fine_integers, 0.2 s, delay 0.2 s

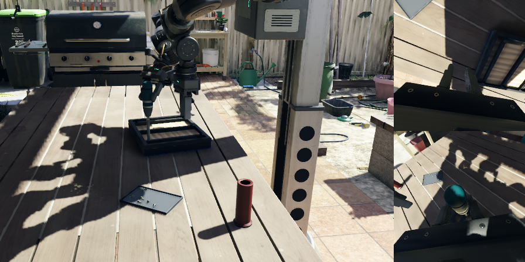R 491 154 203, 39 67 -63, 87 -50 0, 36. L 368 281 181, 0 0 -100, 25 -97 0, 28. Base. Camera 453 1439 543, -10 -93 -34, -99 10 2
49084,15356,20273,-21673,-12588,-10309,3630,36818,28108,18089,31160,3967,-76,2843,0,0,0

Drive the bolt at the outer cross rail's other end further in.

49039,15346,20162,-21642,-12552,-10313,39,36770,28078,18120,31167,3962,-60,2843,-1,4,-1
